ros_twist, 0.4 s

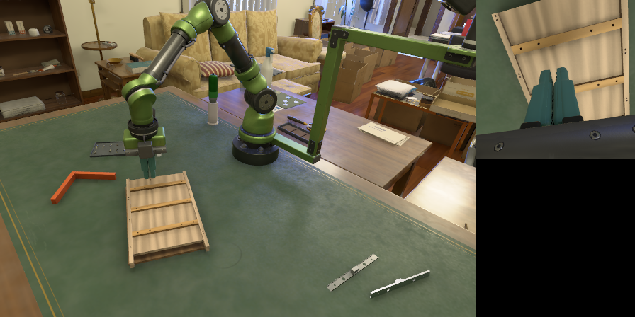R 424 9 866, -4 -6 -100, -88 48 0, 6. Camera 721 629 1331, -60 -60 -53, -73 69 5

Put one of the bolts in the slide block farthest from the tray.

twist: {linear: {x: 0.002, y: 0.207, z: -0.020}, angular: {x: 0.55, y: -0.29, z: 0.10}}
gripper: {position: 0.000}
